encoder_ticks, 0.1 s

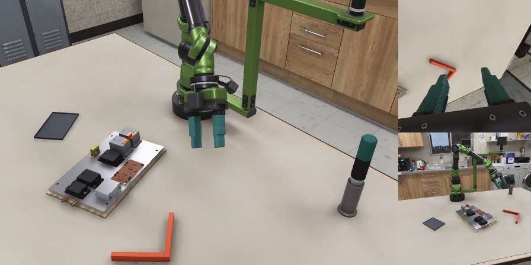R joints 0 11 56 116 -30 27 55, 289 369 203, 35 47 -81, -24 88 41, 57. Camera 781 890 757, -54 -60 -59, -74 67 0
2049,2174,2690,3363,1709,2356,2678,57

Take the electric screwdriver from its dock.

1987,2184,2665,3333,1711,2409,2775,57
